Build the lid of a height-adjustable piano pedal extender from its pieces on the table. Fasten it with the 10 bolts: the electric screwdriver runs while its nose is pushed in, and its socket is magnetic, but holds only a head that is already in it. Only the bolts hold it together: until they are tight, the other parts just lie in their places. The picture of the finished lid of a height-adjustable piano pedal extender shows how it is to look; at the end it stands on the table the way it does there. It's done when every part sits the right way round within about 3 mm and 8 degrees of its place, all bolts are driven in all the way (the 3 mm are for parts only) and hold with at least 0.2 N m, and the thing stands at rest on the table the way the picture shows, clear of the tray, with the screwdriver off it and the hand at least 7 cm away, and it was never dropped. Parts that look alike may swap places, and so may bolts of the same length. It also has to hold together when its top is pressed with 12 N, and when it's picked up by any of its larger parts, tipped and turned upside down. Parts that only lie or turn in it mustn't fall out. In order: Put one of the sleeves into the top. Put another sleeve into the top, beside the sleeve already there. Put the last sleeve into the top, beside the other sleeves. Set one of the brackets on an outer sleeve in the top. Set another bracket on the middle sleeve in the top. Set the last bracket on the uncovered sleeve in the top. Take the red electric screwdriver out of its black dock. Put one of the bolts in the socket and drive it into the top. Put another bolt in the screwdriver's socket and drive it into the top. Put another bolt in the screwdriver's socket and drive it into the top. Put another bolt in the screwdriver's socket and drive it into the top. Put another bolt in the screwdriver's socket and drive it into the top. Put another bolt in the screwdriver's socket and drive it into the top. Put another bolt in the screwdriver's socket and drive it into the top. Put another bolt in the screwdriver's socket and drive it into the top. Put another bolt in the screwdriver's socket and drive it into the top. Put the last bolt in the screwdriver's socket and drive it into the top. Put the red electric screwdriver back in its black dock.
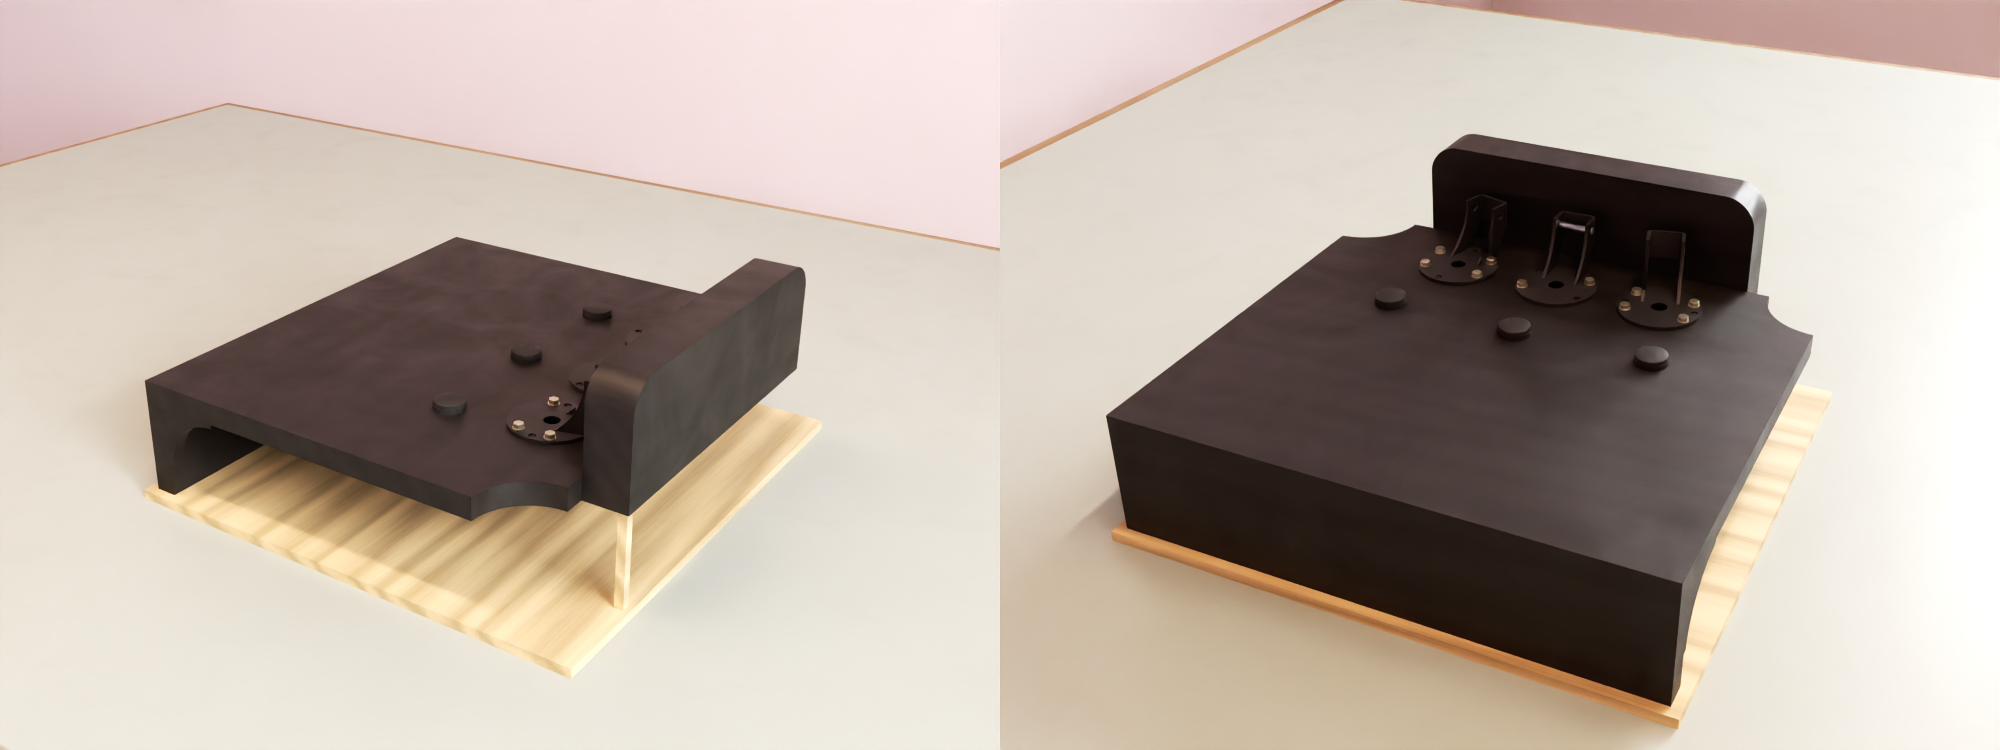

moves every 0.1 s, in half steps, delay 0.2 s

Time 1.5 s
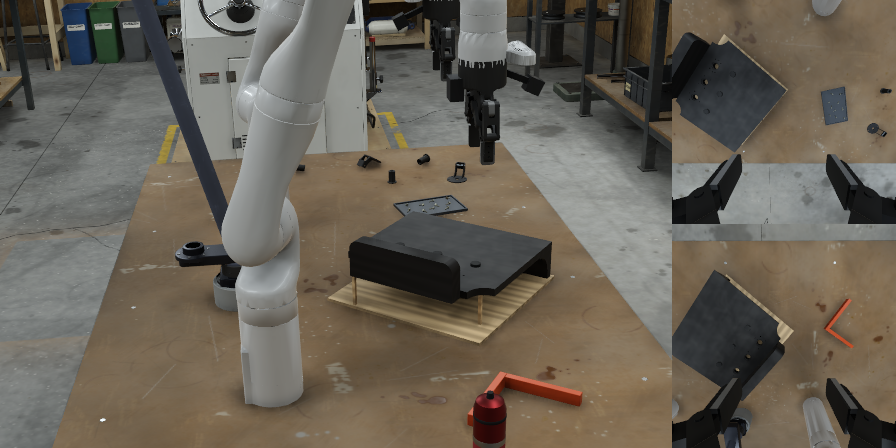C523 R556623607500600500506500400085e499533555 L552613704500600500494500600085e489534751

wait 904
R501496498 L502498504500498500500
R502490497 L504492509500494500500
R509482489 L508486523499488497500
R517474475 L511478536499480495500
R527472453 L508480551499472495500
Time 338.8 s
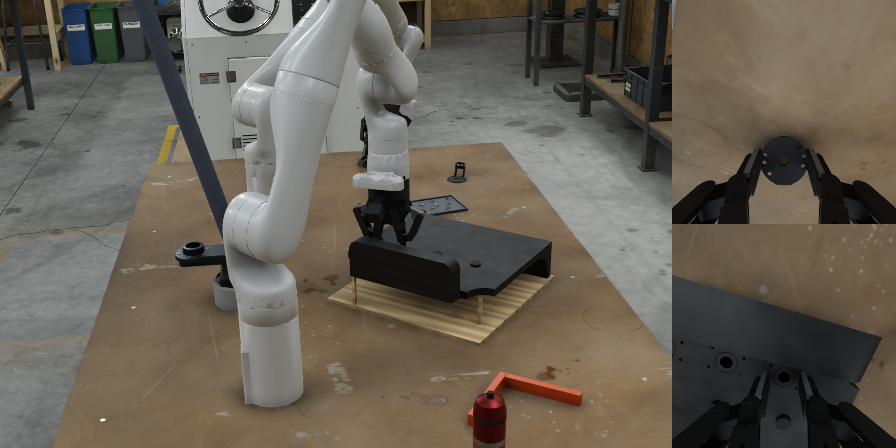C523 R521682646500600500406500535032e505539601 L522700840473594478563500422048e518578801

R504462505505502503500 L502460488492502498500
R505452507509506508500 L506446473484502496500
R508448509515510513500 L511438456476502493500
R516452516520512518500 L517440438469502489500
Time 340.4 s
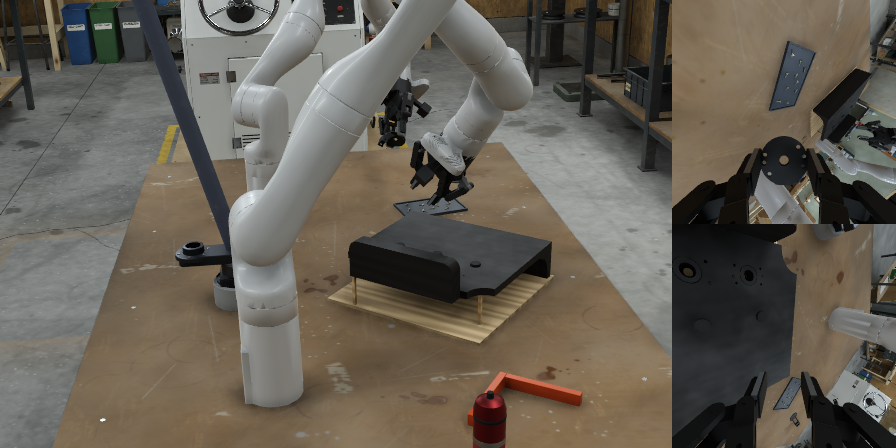C523 R541659666461576552436437544038e532549577 L534670786494560420546431444048e505569803

R534492545522510531500 L524480401467496481500
R533494544522508533500 L525478399468496479500
R530496545522508533500 L523480403468494479500
R526498547521508532500 L524480405469492478500
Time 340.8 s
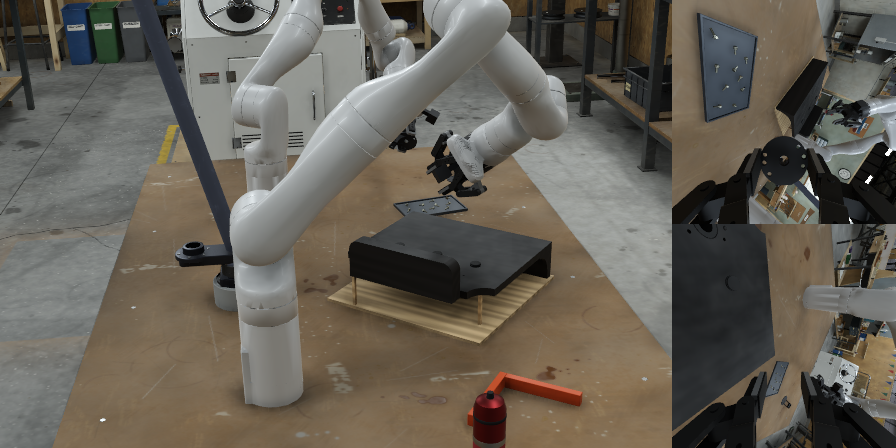C523 R548657675452558566455419538038e548562574 L539666766503540408536414464048e504571806

R525496549521508532500 L527484405469490478500
R521496549519506531500 L527486405470490480500
R512498551518504533500 L523486407470490480500
R502500554519504531500 L520486412474490481500
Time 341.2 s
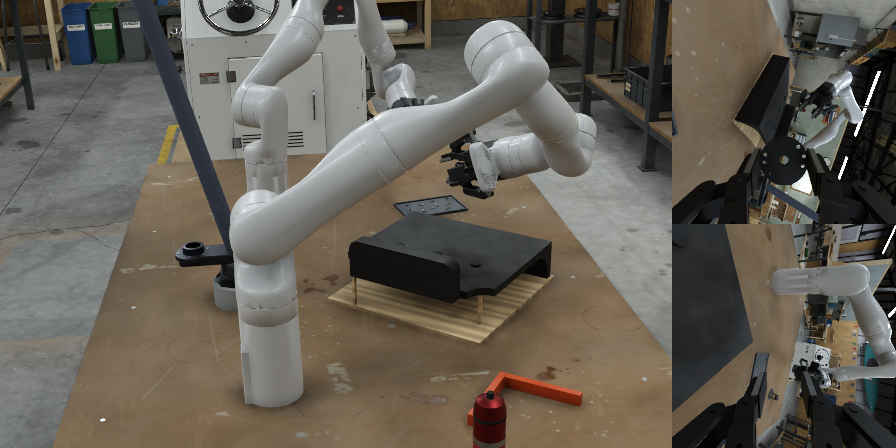C523 R554655685444534576477406526038e561581574 L545661745511517402522403486048e504577810

R491504552516504528500 L515488421478490485500e523550516
R485502547511502520500 L511490437484494488500
R480502539507502511500 L508494454490496494500
R483500530504502505500 L503496470
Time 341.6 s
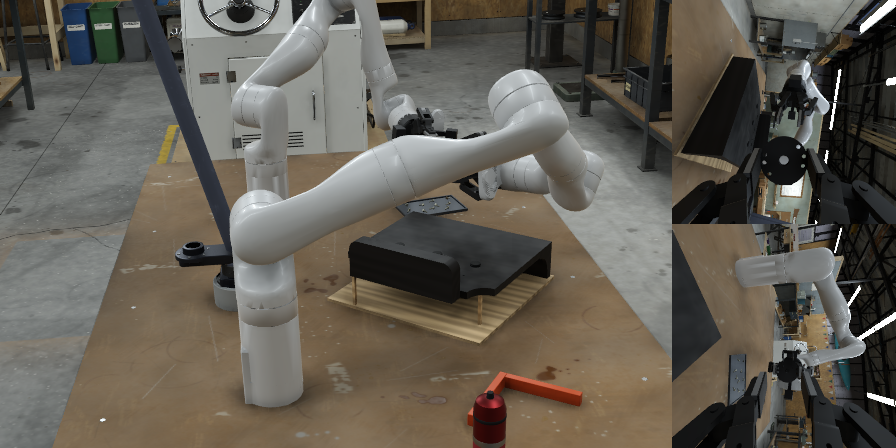C523 R555655696441512580499401514038e569599578 L549658727518496402509401506048e509588815

R487500518 L501498482
R492500509
R495500504500500500500 L501500498
hold
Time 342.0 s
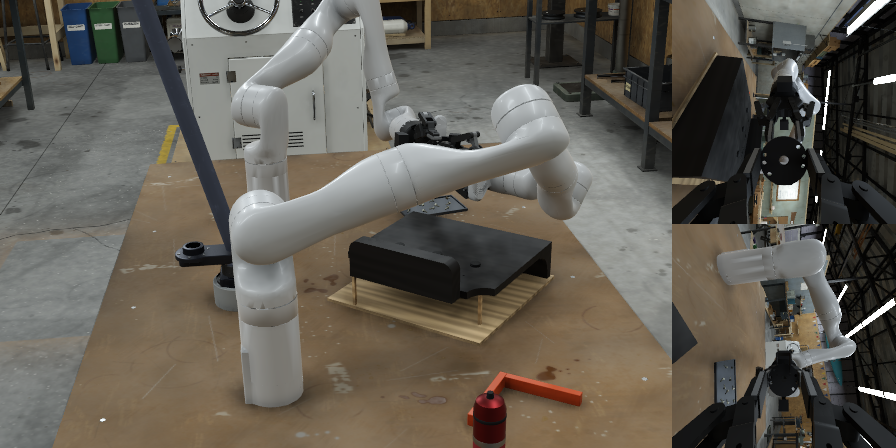C523 R552655703441506581505401511038e570604582 L550657720520491402506401511048e511592815

R500500500
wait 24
R498500503
R495500504
R490500510498500499500
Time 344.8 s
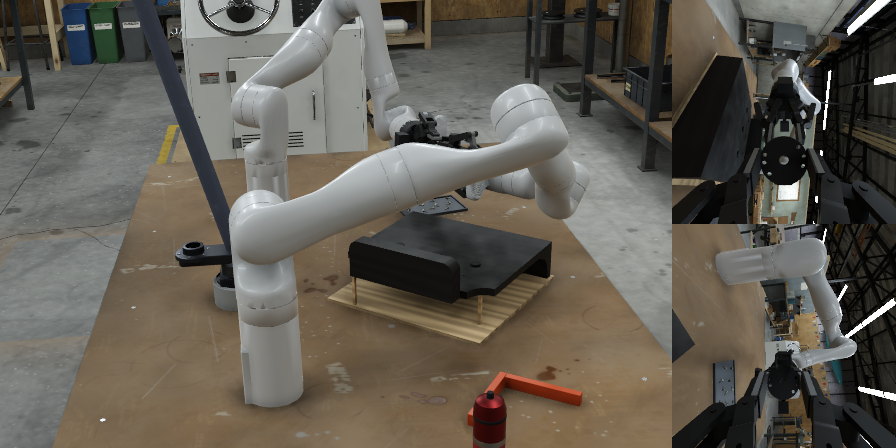C523 R552655703441506581505401511038e570604582 L550657719520491402506401510048e511591815

R487500515
R484500521498498499500
R484502523
R485502522498500499500
